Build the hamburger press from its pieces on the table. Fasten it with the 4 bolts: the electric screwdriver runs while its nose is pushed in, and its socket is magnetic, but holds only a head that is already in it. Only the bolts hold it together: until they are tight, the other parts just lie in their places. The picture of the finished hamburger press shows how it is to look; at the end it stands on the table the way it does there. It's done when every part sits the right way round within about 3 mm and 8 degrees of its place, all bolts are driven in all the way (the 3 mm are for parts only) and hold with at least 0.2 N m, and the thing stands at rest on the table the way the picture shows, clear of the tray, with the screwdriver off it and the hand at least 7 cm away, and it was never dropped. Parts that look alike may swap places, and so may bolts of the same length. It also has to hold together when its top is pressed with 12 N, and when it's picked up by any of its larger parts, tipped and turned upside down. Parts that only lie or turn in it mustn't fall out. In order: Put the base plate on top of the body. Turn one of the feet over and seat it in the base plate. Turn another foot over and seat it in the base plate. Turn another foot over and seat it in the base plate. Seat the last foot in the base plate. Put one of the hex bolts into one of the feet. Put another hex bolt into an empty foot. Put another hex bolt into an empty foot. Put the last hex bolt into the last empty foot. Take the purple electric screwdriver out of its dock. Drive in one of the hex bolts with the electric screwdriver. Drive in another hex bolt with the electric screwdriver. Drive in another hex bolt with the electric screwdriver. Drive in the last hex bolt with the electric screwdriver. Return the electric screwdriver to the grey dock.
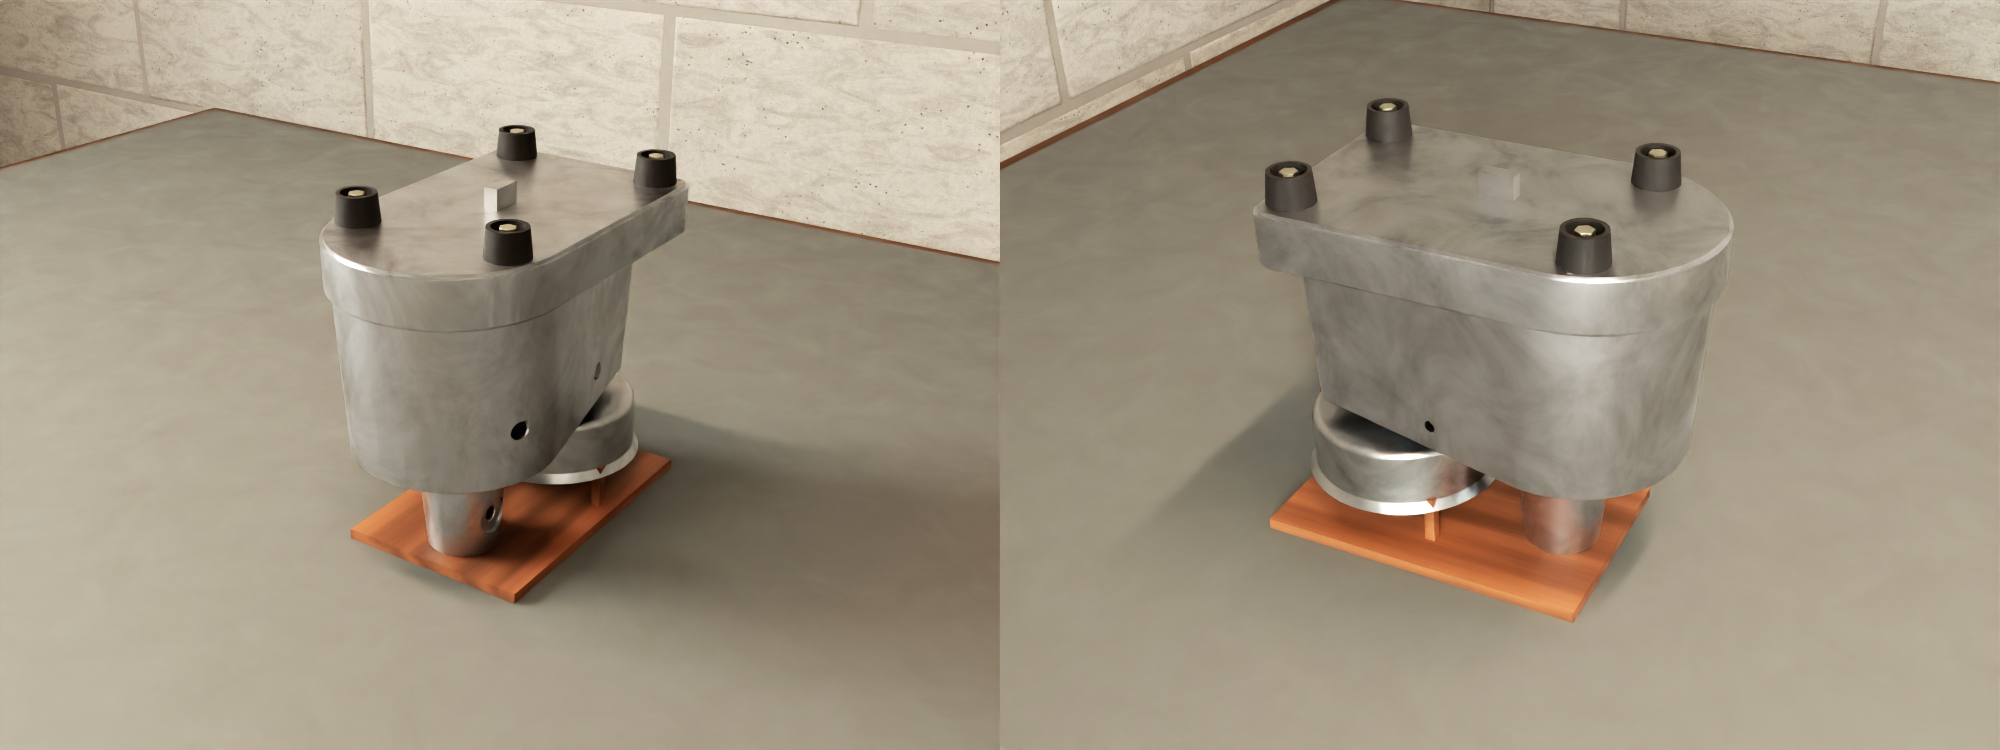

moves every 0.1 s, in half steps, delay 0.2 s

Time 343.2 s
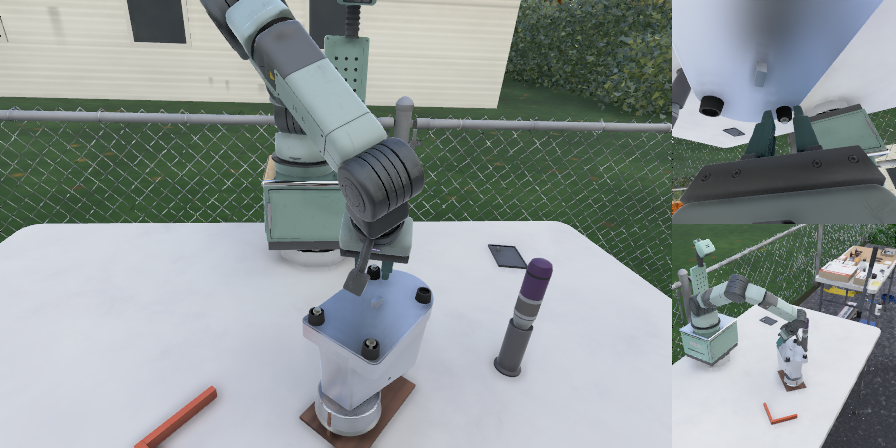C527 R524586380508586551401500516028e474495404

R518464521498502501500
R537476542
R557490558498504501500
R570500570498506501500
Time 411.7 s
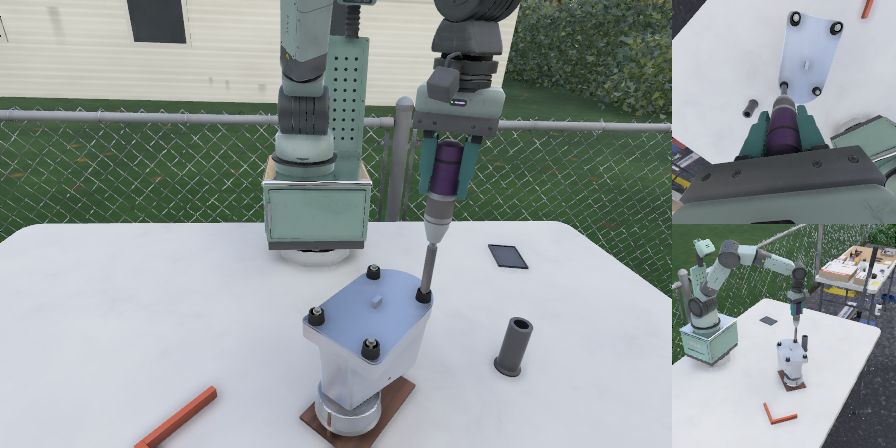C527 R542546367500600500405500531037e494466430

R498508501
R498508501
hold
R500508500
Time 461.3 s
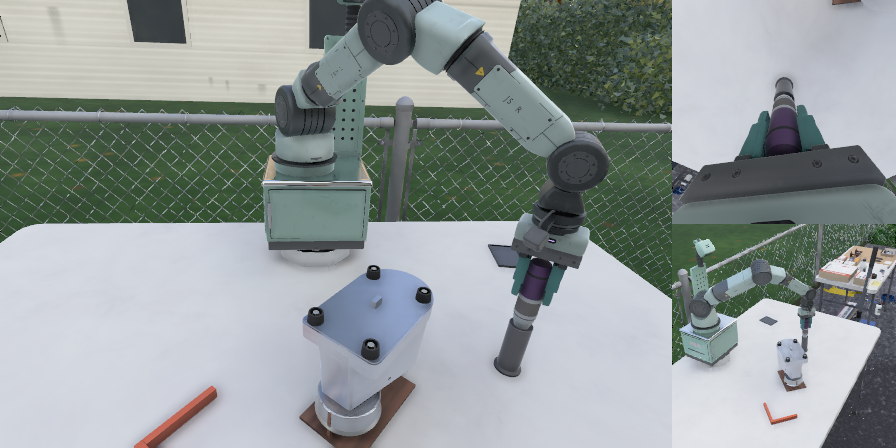C527 R590596379501600500416501555036e529495414

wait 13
R497500499501500502523
hold
hold
R498500501499500503500
hold
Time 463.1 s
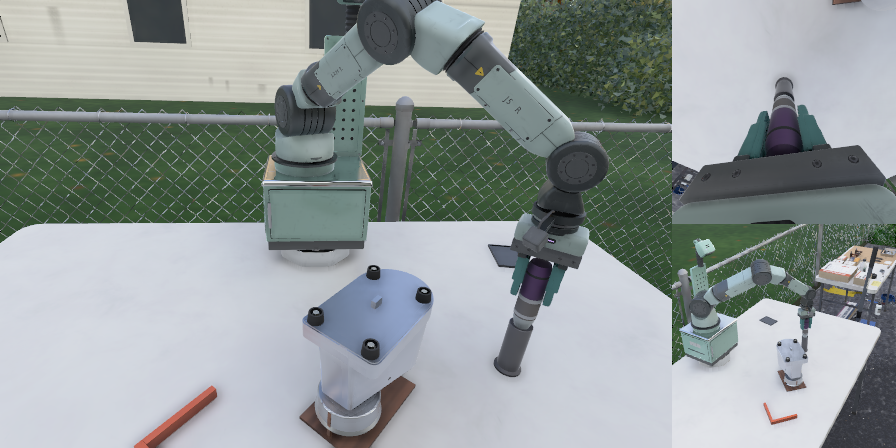C527 R590596379500600500416500555046e529495414

hold
R500492500
R500470500
R500446500
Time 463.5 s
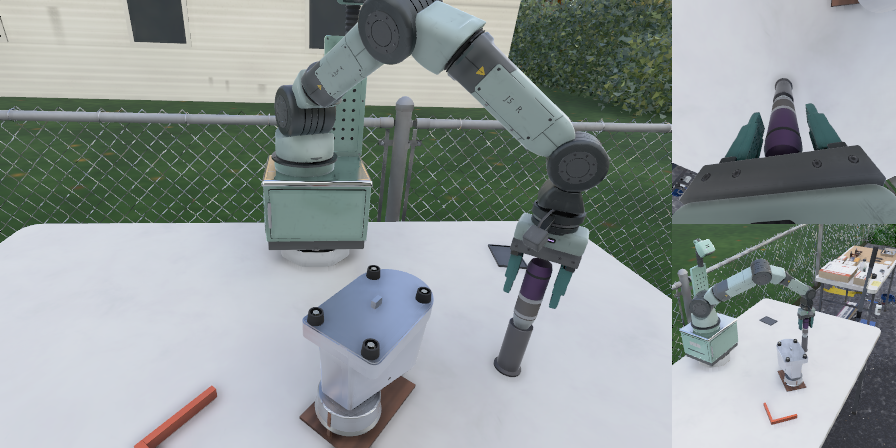C527 R590596379499600499416500555059e529495414

R500428500
R500422500
R501426497
R501438497
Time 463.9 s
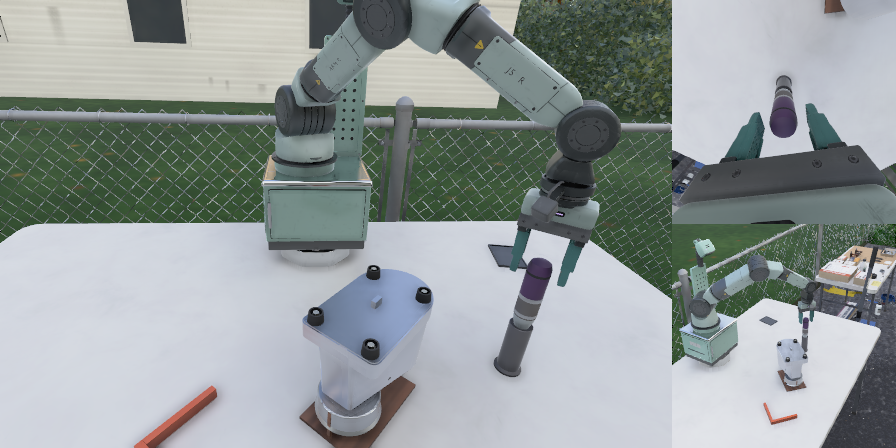C527 R590583379500600499416500555059e527490416

R500456500
R500474500
hold
hold
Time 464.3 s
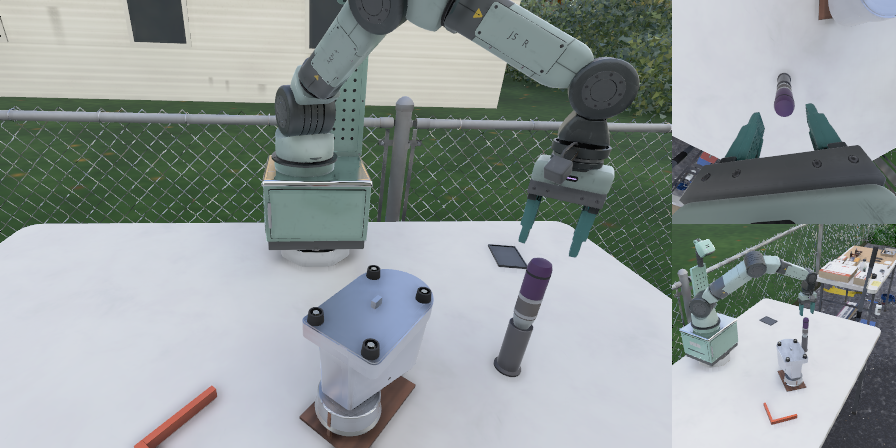C527 R590571379500600499416500555059e525485419

hold
hold
hold
hold
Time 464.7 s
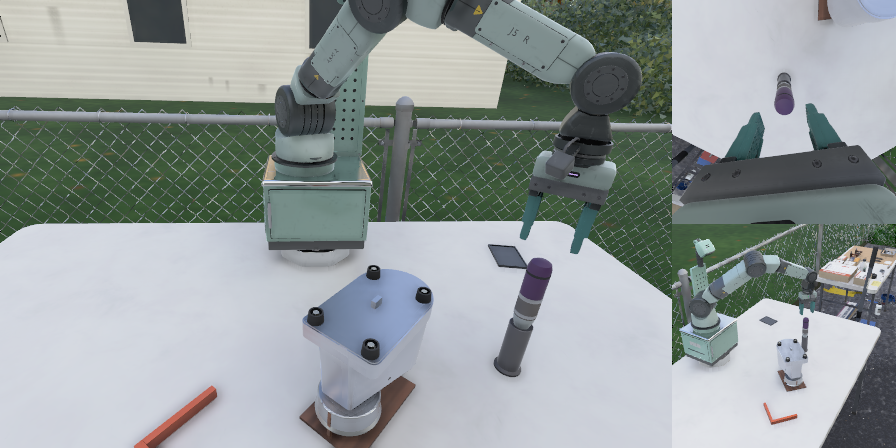C527 R590570379499600499416500555059e525485420

hold
hold
hold
hold
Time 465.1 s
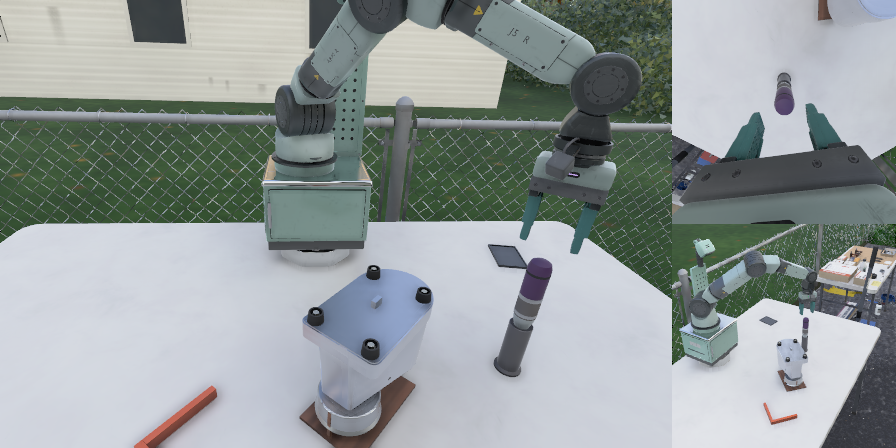C527 R590570379499600499416500555059e525485420

done
